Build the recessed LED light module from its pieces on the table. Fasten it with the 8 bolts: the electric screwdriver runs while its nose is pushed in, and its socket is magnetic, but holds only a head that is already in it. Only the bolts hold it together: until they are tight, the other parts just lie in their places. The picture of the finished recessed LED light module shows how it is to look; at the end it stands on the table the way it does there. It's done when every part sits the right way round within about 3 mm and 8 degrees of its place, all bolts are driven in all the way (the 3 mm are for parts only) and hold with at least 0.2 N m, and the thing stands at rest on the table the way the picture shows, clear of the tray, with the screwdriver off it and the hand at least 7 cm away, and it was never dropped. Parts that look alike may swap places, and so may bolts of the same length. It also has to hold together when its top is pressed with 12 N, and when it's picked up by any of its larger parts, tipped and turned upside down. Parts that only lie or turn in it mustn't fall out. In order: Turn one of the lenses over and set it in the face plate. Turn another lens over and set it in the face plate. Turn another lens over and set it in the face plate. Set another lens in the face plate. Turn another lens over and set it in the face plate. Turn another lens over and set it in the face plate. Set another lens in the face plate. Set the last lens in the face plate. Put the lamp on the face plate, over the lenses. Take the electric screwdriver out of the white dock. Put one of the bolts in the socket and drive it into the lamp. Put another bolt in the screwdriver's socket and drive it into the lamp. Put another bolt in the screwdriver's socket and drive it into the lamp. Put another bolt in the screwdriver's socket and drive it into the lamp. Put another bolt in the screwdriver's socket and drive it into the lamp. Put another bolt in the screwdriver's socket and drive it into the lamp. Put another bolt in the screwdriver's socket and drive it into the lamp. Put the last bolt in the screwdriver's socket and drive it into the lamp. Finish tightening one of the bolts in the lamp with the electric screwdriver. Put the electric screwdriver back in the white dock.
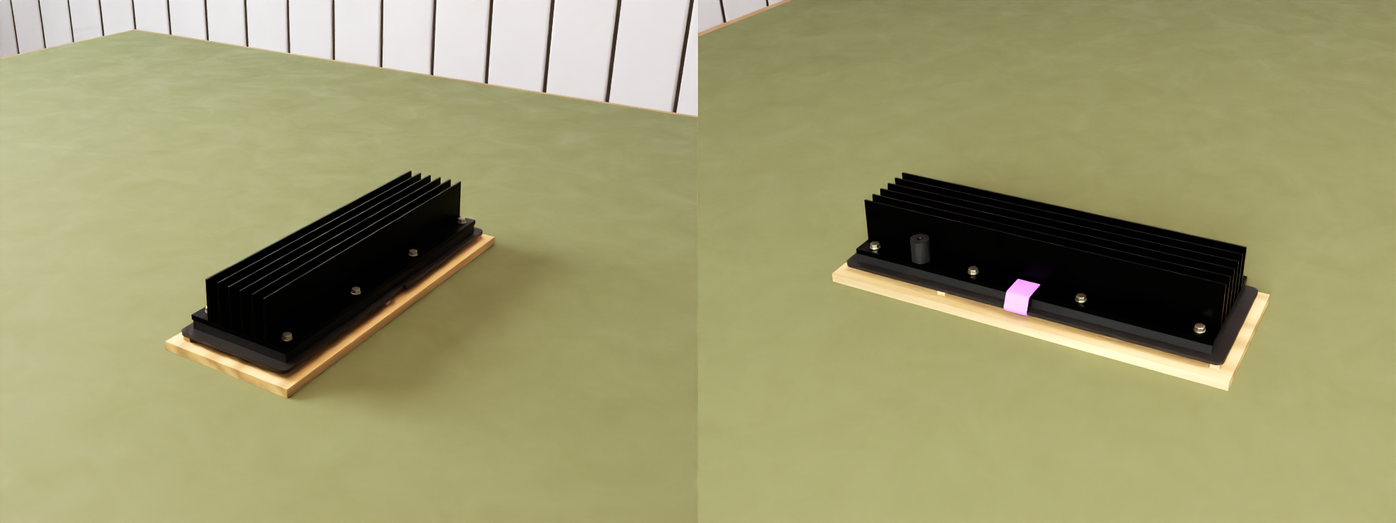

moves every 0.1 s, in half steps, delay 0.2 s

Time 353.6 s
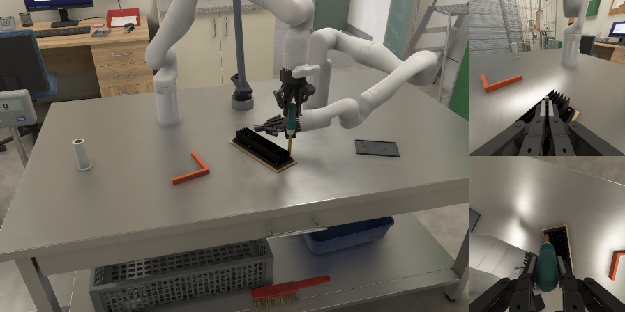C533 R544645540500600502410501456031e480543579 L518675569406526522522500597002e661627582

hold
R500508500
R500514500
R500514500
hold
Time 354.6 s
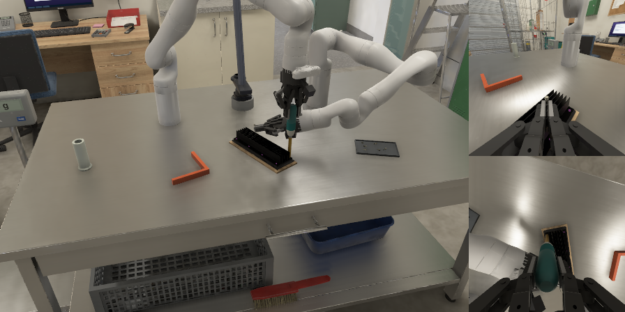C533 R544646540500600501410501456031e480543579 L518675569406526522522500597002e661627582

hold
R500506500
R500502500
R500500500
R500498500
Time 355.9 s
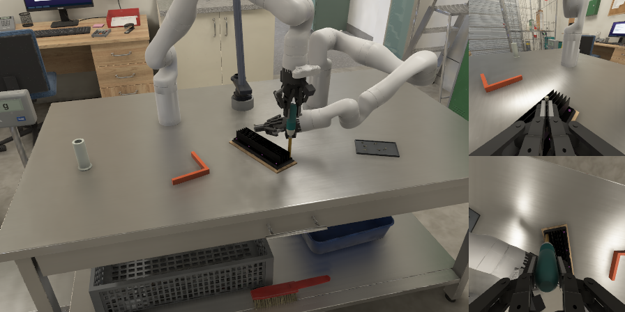C533 R544646540500600501410501456031e480543580 L518675569406526522522500597002e661627582

hold
R500504500
R500512500
R500514500
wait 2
R500504500
R498500501
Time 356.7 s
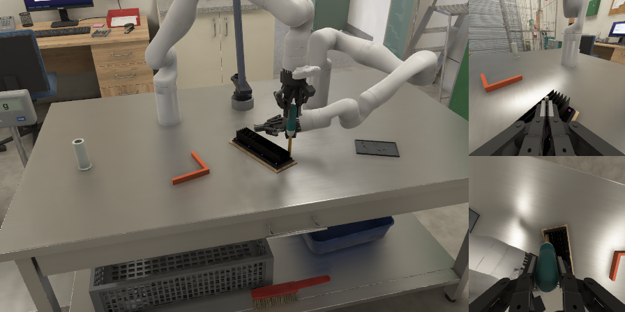C533 R544646540500600501410501456031e480543579 L518675569406526522522500597002e661627582

R498498501
hold
R500500500
hold
hold
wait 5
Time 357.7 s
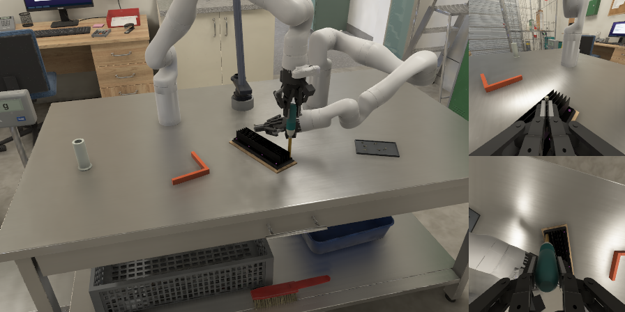C533 R544646540500600501410501456031e480543580 L518675569406526522522500597002e661627582

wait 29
L500508500
L500520500
R500496500 L500524500
R500490500 L500516500
R500480500 L500508500
R500468500
R502460499
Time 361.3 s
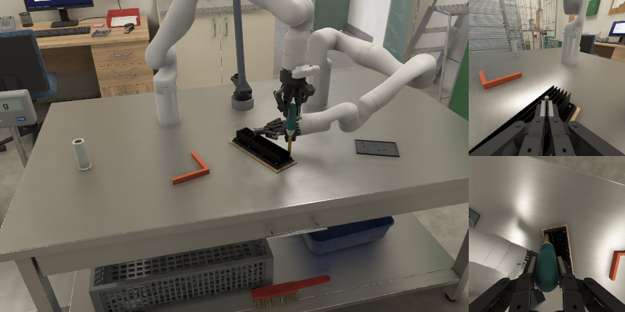C533 R544646540500600501410501456031e480543580 L518679569406526522523500597002e661630582

R501456502
R499454503
R499464503
R499484503
hold
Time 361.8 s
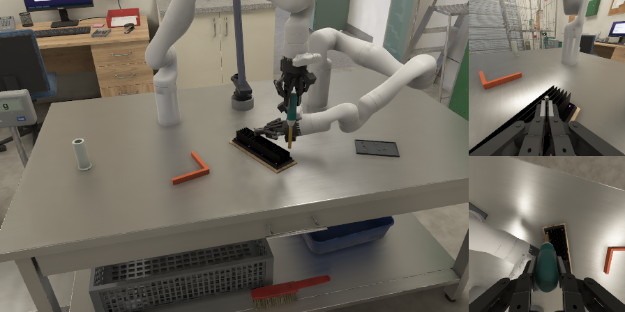C533 R544636540501600501410501456031e478541581 L518679569406526522523500597002e661630582

R500496500
hold
hold
Re503500507 Le502512504
hold
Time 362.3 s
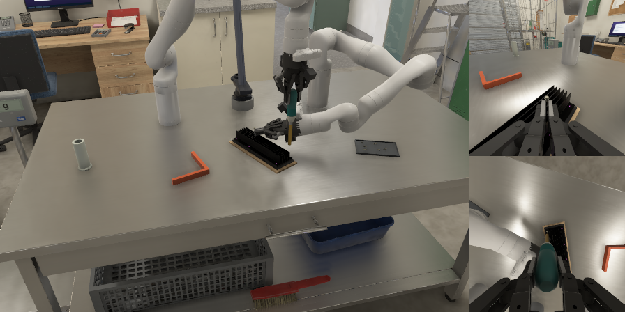C533 R544634541500600501410501456031e478541582 L518679569406526522523500597002e661630582

hold
hold
hold
hold
hold
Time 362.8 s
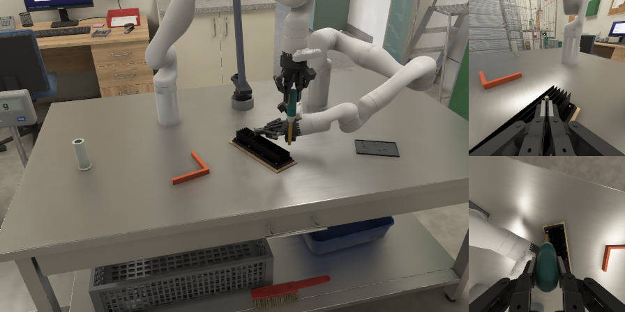C533 R543634541500600501410501456031e478541582 L518679569406526522523500597002e661632582

hold
L501500502
L501488502
L515478508500502500500
L544474519499504503500
R501494502 L575484531500506504500
R504486503500502500500 L592494536502508504500
R513476514500508500500 L599504531502510504500
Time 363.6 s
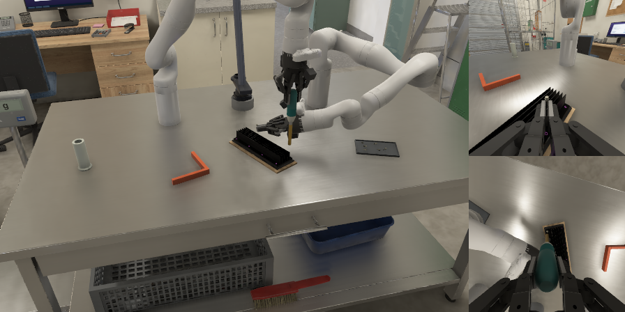C533 R544634541500600501410501456031e478541582 L522675571406525523524500597002e665629585

R529472533500520500500 L602510514503512505500
R545472554500530500500 L600512488503512505500e519502526
R553472570499538503500e546504560 L596510459503514505500e496474491
R557476573499542503500e553508570 L584506440503512505500e477468465
R555482569500538500500 L569504436503512505500
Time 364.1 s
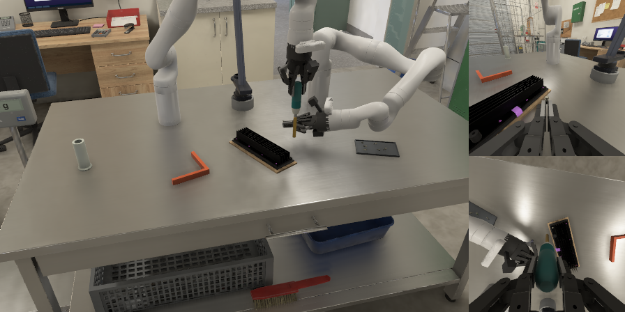C533 R549628547501600502405501468031e481540586 L548676575407521530531500595002e677630600

R541492549500530500500 L553504448502510504500
R523506529500518500500 L534502464
R509512514 L518500478501504502500
R501510502
R502502499 L500500496
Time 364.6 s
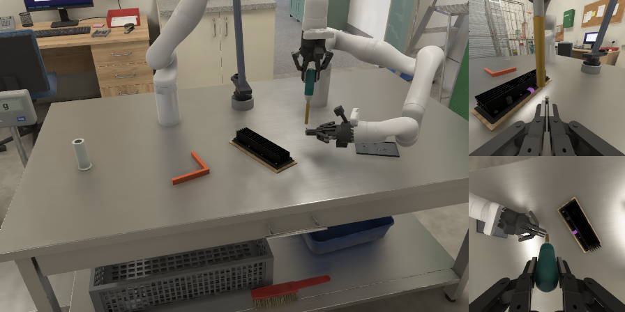C533 R561626562500600501400500498031e491543598 L565677562409518538538500592002e672627593

hold
hold
hold
hold
hold
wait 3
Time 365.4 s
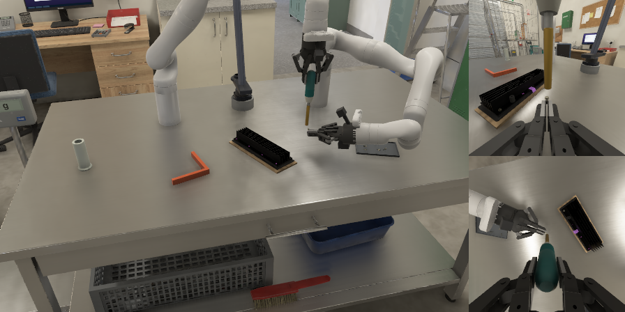C533 R561627562501600501400501497031e491543598 L566677561409517539539500592002e671628592

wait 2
R500500500500502500500
R503502496500504500500
R505506496500506500500
R508510494500510500500
R508512494500510500500
R505512497500506500500
R502508499
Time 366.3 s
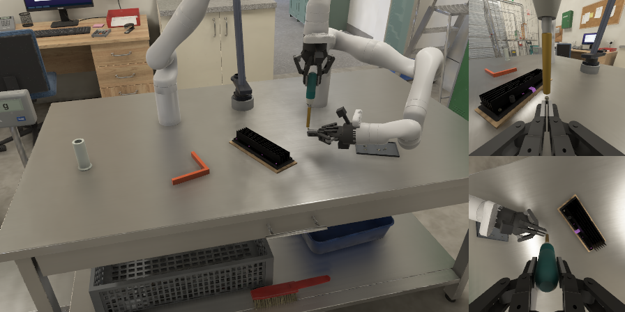C533 R562628561501600501400501503031e492544597 L566677561409517539539500592002e671628592

R501504502
hold
hold
hold
hold
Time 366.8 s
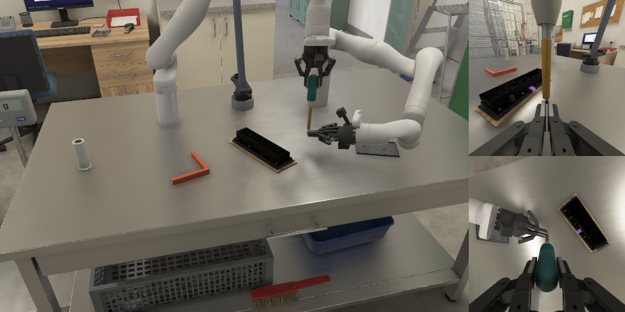C533 R562630561501600501400501505031e493545597 L566677561409517539539500592002e671628592

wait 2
R499502503
R499502503502494499500
R499502503502478499500
R502500499500478500500
R500500500500502500500
R500502500502526499500
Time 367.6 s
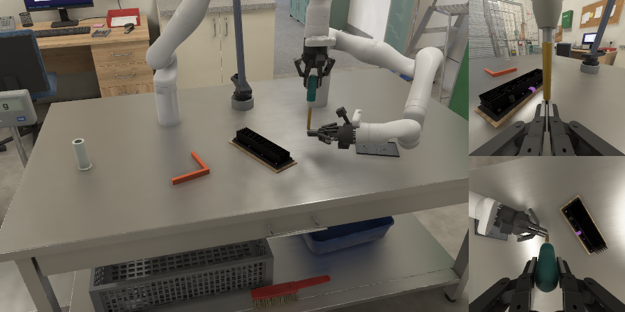C533 R562630562501600501400501494031e493544597 L566677561409517539539500592002e671627592

R500500500502536499500
R502500499500534500500
R501502502500510500500
R500502500500482500500
R500502500500476500500
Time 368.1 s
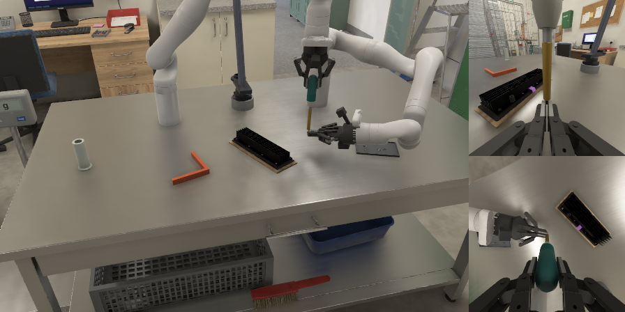C533 R562630562501600501401501517031e493544598 L566677561409517539539500592002e671628592

hold
hold
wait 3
L500498500500500500512
hold
hold
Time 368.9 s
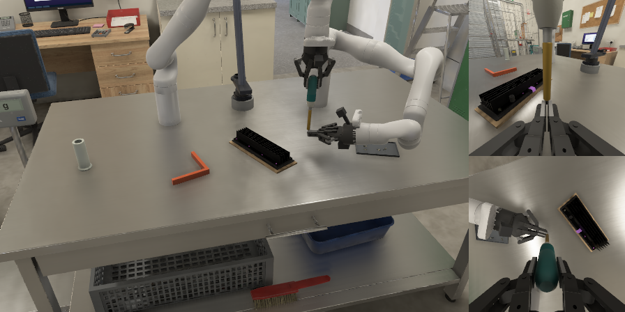C533 R562631562501600501400501505031e493544598 L566677561409517539539500592002e671627592

hold
hold
R500492500
R500488500
R500486500
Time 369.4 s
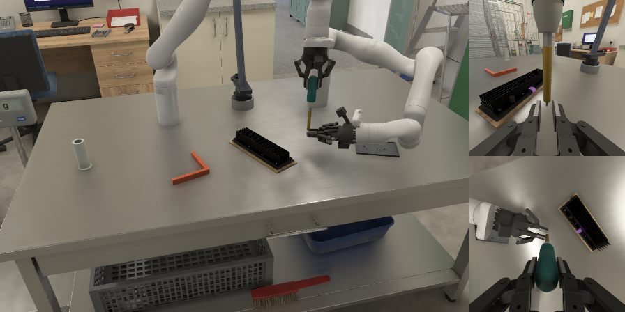C533 R562631562501600501400501505031e493544598 L566677561409517539539500592018e671627592

R500486500
R500490500
hold
hold
hold
